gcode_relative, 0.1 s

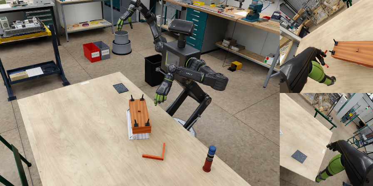R 308 -382 522, 0 0 -100, 100 0 0, 96, tips 15 -12 123, 21 106 124, 4 106 125, -13 107 122, -28 104 102. L 439 300 251, -1 0 -100, -94 -34 1, 60, tips 18 -4 124, 17 -95 125, 4 -61 114, -11 -46 102, -20 -37 81. Base. Camera 1193 1204 1103, -45 -69 -56, -84 54 2

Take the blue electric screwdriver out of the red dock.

T2 G91 G1 X0.0 Y0.0 Z0.0 A0.0 B0.0 C0.0 S96.0
T2 M100 (thumb) -1.9 -0.8 0.1
T2 M100 (middle) 0.0 -5.2 -1.7
T2 M100 (ring) 0.1 2.7 1.2
T2 M100 (little) -1.6 -12.8 -4.0
